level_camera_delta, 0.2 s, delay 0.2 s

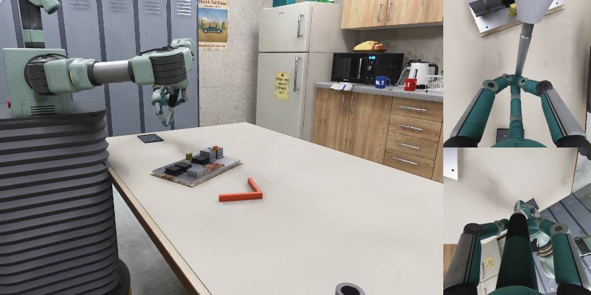R -193 178 1344, -25 80 54, -72 -53 45, 26, tips 0 -22 145, 22 13 146, -13 10 145. L -240 291 1421, 21 88 -43, -47 -30 -83, 0, tips 0 3 146, 5 -1 145, -4 -6 147. Base. Camera 421, 0 27 96, 100 -1 0

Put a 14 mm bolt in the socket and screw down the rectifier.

R500499499500499500485t501529483i463478474m531480472 L501500500500500500548t500470477i465518465m536524462 B500500500
